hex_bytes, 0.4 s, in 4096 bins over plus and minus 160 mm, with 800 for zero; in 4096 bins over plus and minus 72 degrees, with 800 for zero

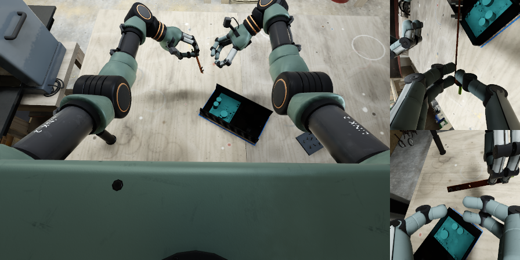R 70 554 484, -68 68 -25, -15 21 97, 21, tips 0 -19 130, 12 19 131, -12 18 131. L -4 588 552, 74 67 7, -64 73 -22, 0, tips 0 8 145, 12 -7 146, -12 -7 146. Base. Camera 830, 0 93 36, 100 0 0

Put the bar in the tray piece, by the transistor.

7FE8019A97DB84181CD68800800800800800800800800800800800800800800800FFF800800800800800800800800800800800800
